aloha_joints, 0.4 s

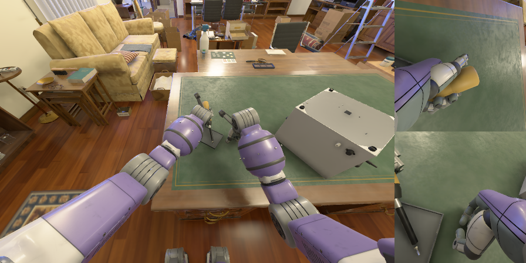R joints 46 11 -16 97 2 -96 65, 526 -166 11, -8 32 -94, 67 -69 -29, 1, tips 17 35 106, 18 59 108, 7 43 74, -10 40 66. L joints 69 -9 -36 50 2 -41 150, 703 -106 59, 65 -73 -22, -33 -53 78, 0, tips 66 -95 79, 21 -32 78, 5 -27 63, -11 -27 54. Torso joints 418. Base. Head -2 51. Camera 167 -2 533, 63 -2 -78, -3 -100 0
[1.196, -0.158, -0.636, 0.871, 0.039, -0.710, 2.620, 0.00, 0.066, -0.095, 0.079, 0.021, -0.032, 0.078, 0.005, -0.027, 0.063, -0.011, -0.027, 0.054, 0.808, 0.200, -0.283, 1.699, 0.032, -1.670, 1.137, 0.01, 0.017, 0.035, 0.106, 0.018, 0.059, 0.108, 0.007, 0.043, 0.074, -0.010, 0.040, 0.066, 0.418, 0.000, 0.000, 0.000, -0.029, 0.890]

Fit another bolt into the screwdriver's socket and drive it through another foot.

[1.192, -0.117, -0.717, 0.930, 0.054, -0.738, 2.692, 0.00, 0.064, -0.095, 0.080, 0.021, -0.032, 0.073, 0.005, -0.029, 0.061, -0.011, -0.029, 0.051, 0.809, 0.200, -0.283, 1.701, 0.032, -1.673, 1.137, 0.01, 0.017, 0.035, 0.106, 0.018, 0.059, 0.108, 0.007, 0.043, 0.074, -0.010, 0.040, 0.066, 0.418, 0.000, 0.000, 0.000, -0.032, 0.889]
